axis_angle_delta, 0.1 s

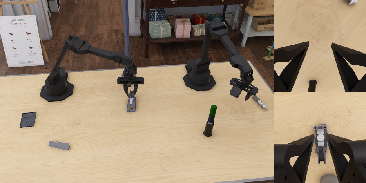R 270 -8 103, 24 -3 -97, -14 -99 -1, 26. L 370 613 111, -8 14 -99, 78 63 3, 50. Camera 1480 -94 1152, -76 8 -64, 10 99 0

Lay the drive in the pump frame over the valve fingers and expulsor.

right position: 0.0 0.0 0.0; rotation: 0.64 -0.58 0.50 0.1; gripper: 2.7
left position: -0.7 3.4 -0.7; rotation: -0.30 -0.15 0.94 13.0; gripper: 4.9
